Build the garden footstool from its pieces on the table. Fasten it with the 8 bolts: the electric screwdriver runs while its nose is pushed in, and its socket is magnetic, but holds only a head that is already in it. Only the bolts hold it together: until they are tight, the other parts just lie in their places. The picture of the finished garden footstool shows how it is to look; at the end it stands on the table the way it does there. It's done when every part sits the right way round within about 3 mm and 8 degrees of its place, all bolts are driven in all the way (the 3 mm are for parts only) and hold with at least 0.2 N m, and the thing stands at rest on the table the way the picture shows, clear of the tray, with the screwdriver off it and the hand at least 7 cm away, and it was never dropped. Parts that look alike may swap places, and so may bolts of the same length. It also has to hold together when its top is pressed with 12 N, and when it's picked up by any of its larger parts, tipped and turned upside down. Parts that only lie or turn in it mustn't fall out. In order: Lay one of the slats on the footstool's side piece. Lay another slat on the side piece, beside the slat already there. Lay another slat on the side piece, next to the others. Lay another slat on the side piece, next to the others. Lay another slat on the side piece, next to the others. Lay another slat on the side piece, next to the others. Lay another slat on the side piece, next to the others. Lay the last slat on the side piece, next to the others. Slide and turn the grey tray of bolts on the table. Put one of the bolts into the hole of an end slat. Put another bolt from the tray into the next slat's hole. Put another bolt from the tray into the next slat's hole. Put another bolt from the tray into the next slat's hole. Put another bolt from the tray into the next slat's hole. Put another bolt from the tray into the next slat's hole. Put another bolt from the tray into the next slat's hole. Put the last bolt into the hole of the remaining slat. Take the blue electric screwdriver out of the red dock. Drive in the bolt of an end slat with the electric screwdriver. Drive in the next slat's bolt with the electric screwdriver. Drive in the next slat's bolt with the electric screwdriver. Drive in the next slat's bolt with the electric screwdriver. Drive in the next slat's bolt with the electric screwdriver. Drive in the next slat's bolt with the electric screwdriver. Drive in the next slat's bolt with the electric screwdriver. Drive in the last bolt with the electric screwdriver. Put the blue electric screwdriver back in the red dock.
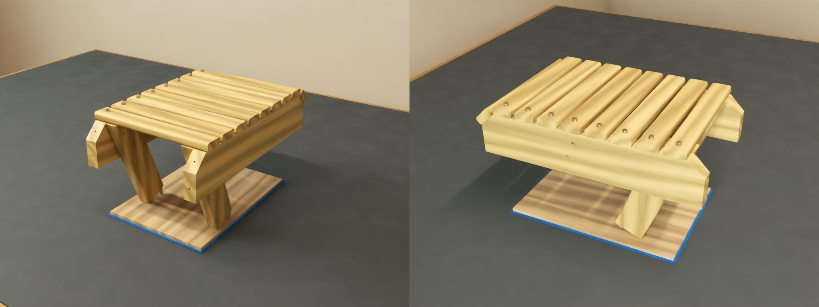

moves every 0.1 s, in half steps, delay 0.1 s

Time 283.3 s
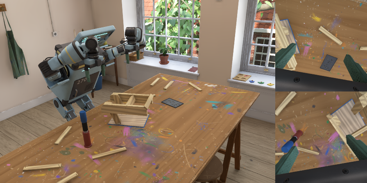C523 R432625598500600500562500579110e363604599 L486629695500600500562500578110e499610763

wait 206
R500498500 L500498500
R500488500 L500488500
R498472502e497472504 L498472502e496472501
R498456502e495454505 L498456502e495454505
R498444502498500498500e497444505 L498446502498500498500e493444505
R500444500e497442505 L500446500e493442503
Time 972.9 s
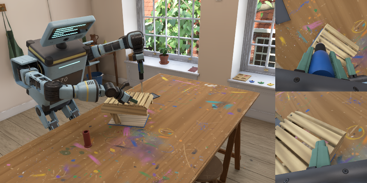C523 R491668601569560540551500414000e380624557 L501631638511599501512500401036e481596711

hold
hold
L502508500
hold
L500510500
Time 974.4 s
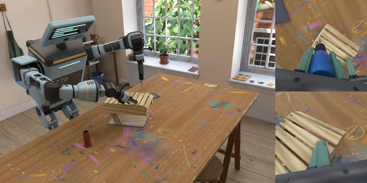C523 R491668601569560540551500414000e380624557 L501632639510599501512500401036e481596711

hold
hold
hold
hold
L500510500
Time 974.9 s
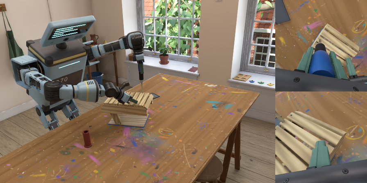C523 R491668601569560540551500414000e380624557 L501632639510599501512500401036e481596711

hold
hold
L502508498
hold
L500510500
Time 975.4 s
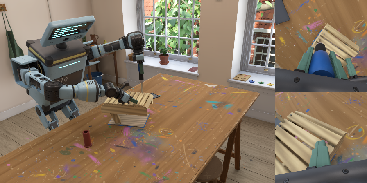C523 R491668601569560540551500414000e380624557 L501632638510599502512500401036e481596711

L500510500
hold
hold
hold
hold
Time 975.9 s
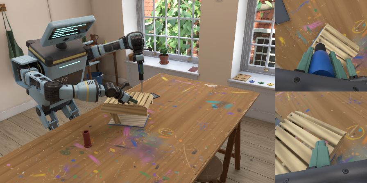C523 R491668601569560540551500414000e380624557 L501632639510599502513500401036e481596711

hold
L500510500
hold
hold
L502510498
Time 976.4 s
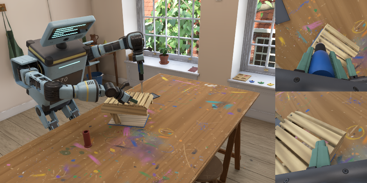C523 R491668601569560540551500414000e380624557 L501633639511599501512500401036e481597711

hold
hold
L500512500
hold
hold
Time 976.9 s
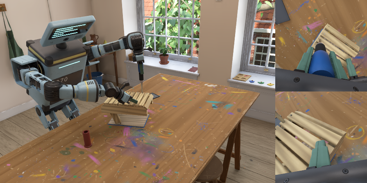C523 R491668601569560540551500414000e380624557 L501633639511599501512500401036e481597711

hold
hold
hold
hold
hold
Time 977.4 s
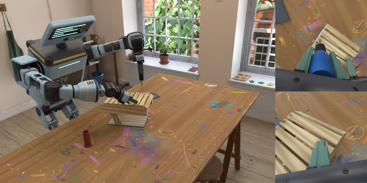C523 R491668601569560540551500414000e380624557 L501633639511599501512500401036e481597711

hold
hold
hold
hold
hold
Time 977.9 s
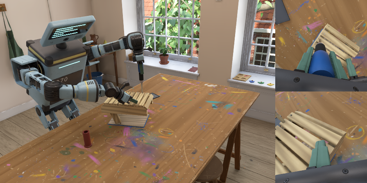C523 R491668601569560540551500414000e380624557 L501633639511599501512500401036e481597711

hold
hold
hold
hold
hold
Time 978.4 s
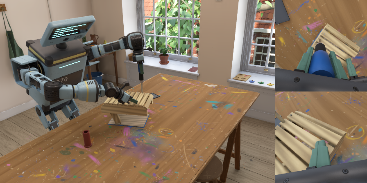C523 R491668601569560540551500414000e380624557 L501633639511599501512500401036e481597711

hold
hold
hold
hold
hold
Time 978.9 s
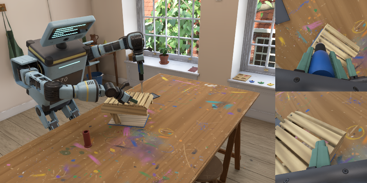C523 R491668601569560540551500414000e380624557 L501633639511599501512500401036e481597711

hold
hold
hold
hold
hold
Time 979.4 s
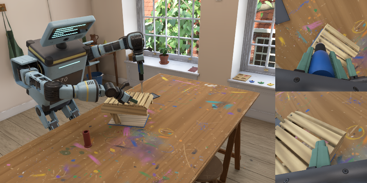C523 R491668601569560540551500414000e380624557 L501633639511599501512500401036e481597711

hold
hold
hold
hold
hold
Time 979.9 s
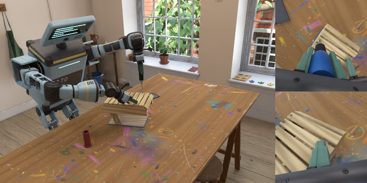C523 R491668601569560540551500414000e380624557 L501633639511599501512500401036e481597711

hold
hold
hold
hold
hold
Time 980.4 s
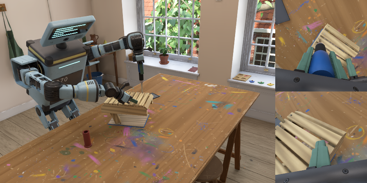C523 R491668601569560540551500414000e380624557 L501633639511599501512500401036e481597711

hold
L502510498
L502506498
L500502500
R502500498 L500492500
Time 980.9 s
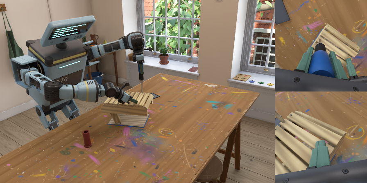C523 R491668601569560540551500414000e380624557 L501632638511599502512500401036e481596711

R500494498 L500480500e496486497
R496488501 L492472500
R487484504 L481464502
R472492507 L466476507
R464498509 L460486508
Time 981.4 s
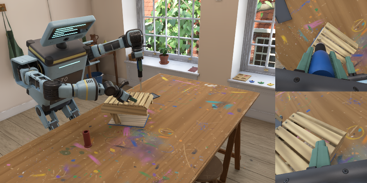C523 R487666602569561540550500414000e378621555 L496626639511599502512500401036e480593712

R467506510 L466492507
R478510506 L474494505
R489512502 L487498504
R496510499
R500508500
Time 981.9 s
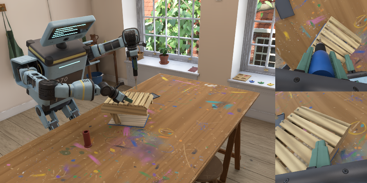C523 R483668603569561540550500414000e375620552 L491625640510599502512500401036e480593713

R500506500 L500498500
hold
hold
hold
hold
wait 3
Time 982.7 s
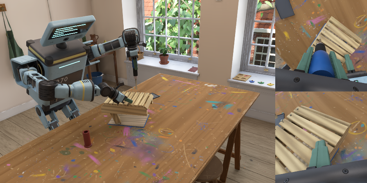C523 R483668603569560540551500414000e375620552 L491625641510599502512500401036e480593713

hold
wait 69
L500500500
L502502500
L504506501e497492505
L506506501
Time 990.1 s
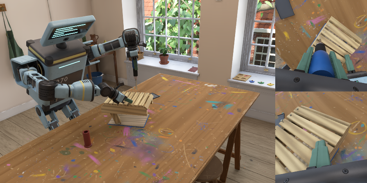C523 R483668603569560540550500414000e375621551 L492627641510599502512501401036e480592714

L504504501e499492506
L504504499
L504510499
L502516502
L500504500
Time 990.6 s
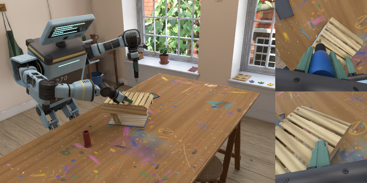C523 R483668603569560540551500414000e375620552 L493629641510599502512501401036e480592715

L500504500
L500506500
L500506498
L500506500
L500506500
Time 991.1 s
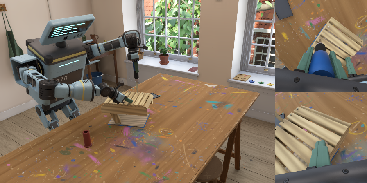C523 R483668603569560540551500414000e375620552 L493630641510599501512500401036e481593715

hold
hold
L500506498
hold
L502508498
hold
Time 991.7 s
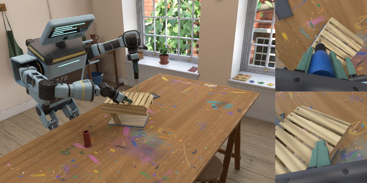C523 R483668603569560540551500414000e375620552 L493631641511599502512500401036e481593715

L502506500
hold
L500508500
hold
hold
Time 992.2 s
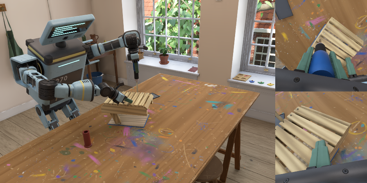C523 R483668603569560540551500414000e375620552 L493631641511599502512500401036e481593715

L502508500
hold
hold
L500508500
hold
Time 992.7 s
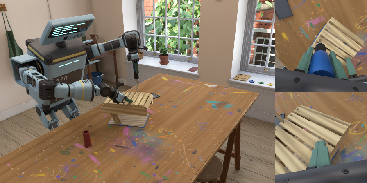C523 R483668603569560540551500414000e375620552 L493631641510599501512500401036e481594715

hold
hold
hold
L502508500
hold
